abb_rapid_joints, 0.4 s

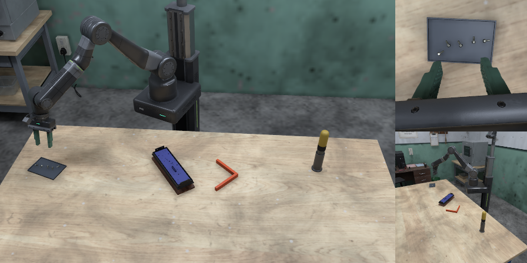R joints 20 54 65 10 48 -37, 665 -256 128, 25 5 -97, 19 -98 0, 52. Torso joints 459. Base. Camera 1584 1017 1344, -68 -37 -64, -46 89 -2
MoveAbsJ [19.8,54.0,65.1,9.8,48.1,-36.9], vmax, fine, tool0;
g_MoveTo 51.5;
Set_torso [458.8];
Set_base [0.0,0.0,0.0];

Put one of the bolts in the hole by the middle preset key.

MoveAbsJ [18.9,58.7,60.0,7.0,53.4,-46.4], vmax, fine, tool0;
g_MoveTo 27.8;
Set_base [-0.1,0.1,0.0];
